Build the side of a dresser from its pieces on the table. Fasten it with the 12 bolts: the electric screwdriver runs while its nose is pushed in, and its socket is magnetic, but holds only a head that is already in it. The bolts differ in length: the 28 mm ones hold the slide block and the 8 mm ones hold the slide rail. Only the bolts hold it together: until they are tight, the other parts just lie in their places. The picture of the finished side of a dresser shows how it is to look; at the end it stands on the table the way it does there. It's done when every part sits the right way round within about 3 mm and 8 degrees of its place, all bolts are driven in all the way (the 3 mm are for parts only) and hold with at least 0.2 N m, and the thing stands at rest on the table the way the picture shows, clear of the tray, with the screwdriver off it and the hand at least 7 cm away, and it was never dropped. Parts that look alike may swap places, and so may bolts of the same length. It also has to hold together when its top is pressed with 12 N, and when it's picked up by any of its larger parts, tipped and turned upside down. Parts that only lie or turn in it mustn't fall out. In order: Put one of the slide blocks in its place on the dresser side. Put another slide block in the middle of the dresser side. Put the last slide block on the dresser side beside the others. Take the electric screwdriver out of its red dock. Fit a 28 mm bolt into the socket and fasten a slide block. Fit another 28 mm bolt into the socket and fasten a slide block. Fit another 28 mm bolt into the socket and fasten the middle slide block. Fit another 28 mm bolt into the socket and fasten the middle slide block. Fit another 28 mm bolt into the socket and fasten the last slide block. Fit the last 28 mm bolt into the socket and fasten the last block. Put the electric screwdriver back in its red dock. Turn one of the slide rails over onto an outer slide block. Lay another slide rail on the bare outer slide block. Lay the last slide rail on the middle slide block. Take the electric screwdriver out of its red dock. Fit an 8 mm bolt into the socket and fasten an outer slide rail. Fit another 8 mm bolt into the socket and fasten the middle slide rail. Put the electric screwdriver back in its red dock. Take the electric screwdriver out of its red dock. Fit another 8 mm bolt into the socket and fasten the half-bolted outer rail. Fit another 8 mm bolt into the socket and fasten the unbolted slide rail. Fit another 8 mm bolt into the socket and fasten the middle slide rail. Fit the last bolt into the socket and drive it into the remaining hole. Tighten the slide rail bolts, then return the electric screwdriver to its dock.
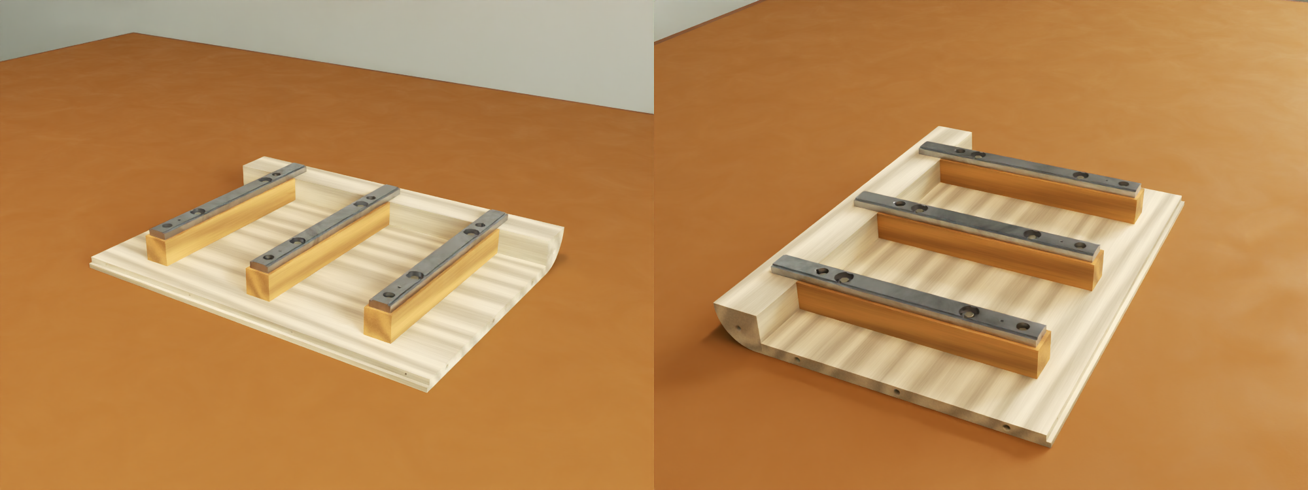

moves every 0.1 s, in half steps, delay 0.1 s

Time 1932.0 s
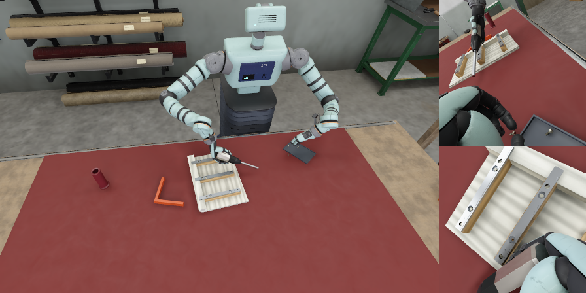C549 R515722426592538486460587472026t506521604i519559605m503559604e438690497 L605733462489596524591500542002t515472591i515450592m505463562e660711523

L498502505
L493510510
L489520515502502501500
L485526518e484524510
L482530520500502500500
L482532520
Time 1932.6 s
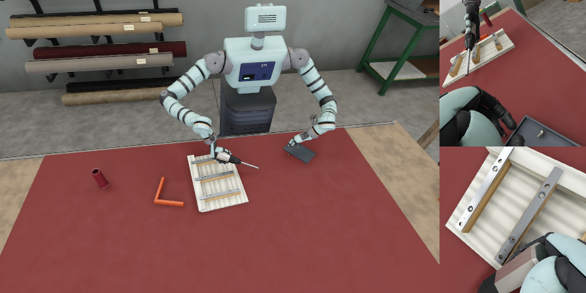C549 R515722426592538486460587472026t506521604i519559605m503559604e438690497 L603738464489596525591500541002t515472591i515450592m505463562e659714525

L488530517
L492524512499502502500
L497518507
L499514502500500500500
L500508500
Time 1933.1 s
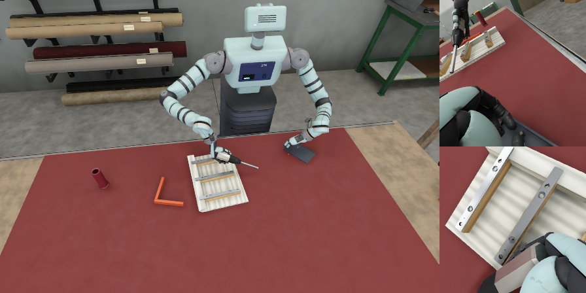C549 R515722426592538486460587472026t506521604i519559605m503559604e438690497 L600746467489596525592500539002t515472591i515450592m505463562e656719528

L501504503
hold
Rm501494499
Lt500497500i500503500
Lt499495500i500505500
hold
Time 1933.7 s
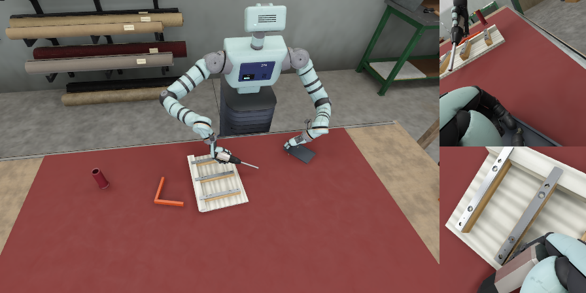C549 R515722426592538486460587472026t506521604i519559605m504559605e438690497 L600747467489596525592500540001t515471590i515450591m505463562e656719529

Rm500494498 Lt500497501i501504501
Lt500498501i501504500
L501502503t500498501
Lt500500499i500501499
L501500503t500498498i500503498m500500499
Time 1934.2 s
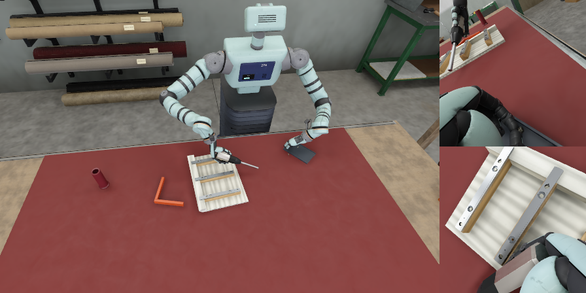C549 R515722426592538486460587472026t506521604i519559605m503559605e438690497 L600747467489596525592500540000t515466590i516455592m505464562e655719528

L501496503t500497498i500504497m500500497
L501492503t501495498i501505498
L500486504m500500497
L500484504i501505497m500500497
L501484503
